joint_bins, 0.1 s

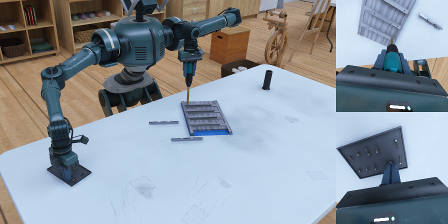R joints 69 70 -80 56 -91 79 -118, 447 -609 775, 0 0 -100, 98 22 0, 2. L joints 116 40 -97 132 -69 84 -110, 297 113 959, 1 0 -100, -35 -94 -1, 34. Torso joints 307. Base. Camera 1356 -873 1575, -67 54 -50, 62 79 3

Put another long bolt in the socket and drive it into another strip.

128 128 128 128 128 128 128 0 128 128 128 127 128 128 127 1 128 128 128 128
